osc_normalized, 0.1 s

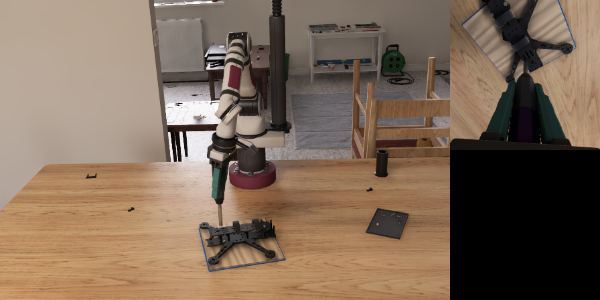R 420 -74 169, -7 -17 -98, 92 -38 1, 28. Camera 1703 94 830, -92 -10 -38, -9 99 -6

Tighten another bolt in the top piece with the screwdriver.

[-0.002, 0.006, -0.001, 0.000, 0.000, 0.000, 1.00]
